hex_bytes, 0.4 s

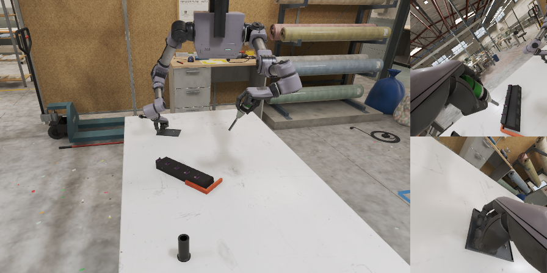R -276 828 1694, 10 99 -1, 33 -3 94, 0, tips 15 36 109, 22 57 109, 5 44 74, -11 40 66, -27 38 59. L 175 448 1163, -47 88 4, 88 48 -1, 29, tips 15 -24 124, 22 -68 125, 5 -68 126, -12 -43 56, -28 -40 51. Base. Camera 831, 1 45 89, 100 -2 0

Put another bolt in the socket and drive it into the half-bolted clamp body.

8087F880D800800800FE6800800800800800800800800800800800800800800800800800800800800800D9D80D7A97CE8008267F38008277E6800800800800800800800800800
